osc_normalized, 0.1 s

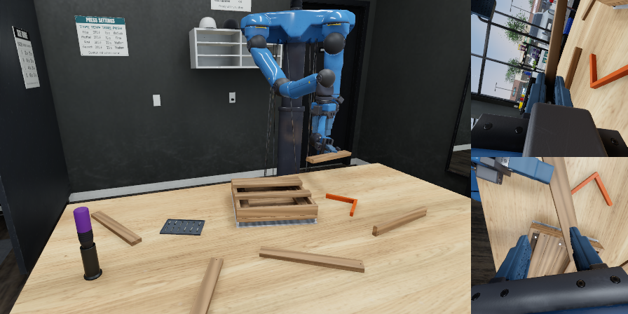R 565 140 1060, -1 0 -100, 70 71 0, 58. L 509 205 945, 96 27 -5, -1 -15 -99, 15. Base. Camera 1814 15 1317, -93 -20 -30, -20 98 -1

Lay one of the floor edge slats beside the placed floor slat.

[0.000, 0.000, 0.000, 0.000, 0.000, 0.000, -0.23, -0.002, -0.069, 0.014, 0.060, -0.004, -0.038, 0.99, 0.000, 0.000, 0.000]
